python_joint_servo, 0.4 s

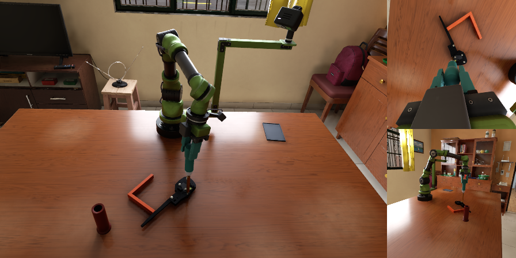R joints 11 21 32 85 -47 91 55, 439 65 242, 8 -14 -99, -85 -53 0, 37. Camera 1037 26 797, -79 7 -61, 4 100 5
arm.servo_j([0.198, 0.360, 0.556, 1.486, -0.823, 1.580, 0.955])
arm.gripper.move(0.037)

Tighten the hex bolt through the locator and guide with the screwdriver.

arm.servo_j([0.199, 0.367, 0.554, 1.512, -0.813, 1.540, 0.980])
arm.gripper.move(0.027)
